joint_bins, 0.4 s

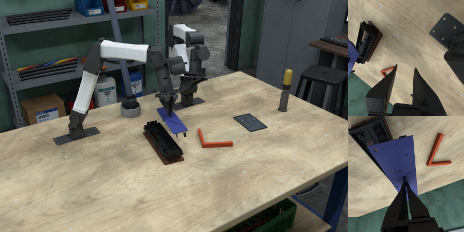R joints 54 21 74 69 110 65, 326 23 146, 44 0 -90, 23 97 11, 5. L joints 14 -43 129 75 79 38, 164 213 140, 26 -27 -93, -34 88 -35, 42. Camera 1456 -687 853, -74 48 -48, 54 84 0

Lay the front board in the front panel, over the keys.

132 141 128 152 143 117 0 139 118 129 133 140 132 143
